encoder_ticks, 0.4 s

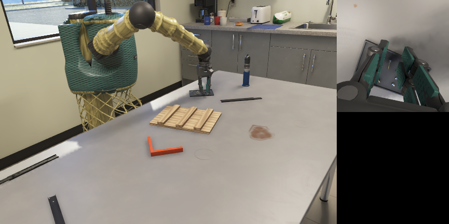R joints 121 39 44 113 103 60 131, 685 -188 803, 1 -3 -100, -94 -34 0, 27. Torso joints 527. Base. Camera 831 -1718 1374, -22 88 -42, 98 21 -6
3428,2489,2553,3334,3224,2735,3541,27,527,0,0,2048

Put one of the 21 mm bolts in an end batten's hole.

3424,2485,2549,3334,3217,2732,3547,11,527,0,0,2048
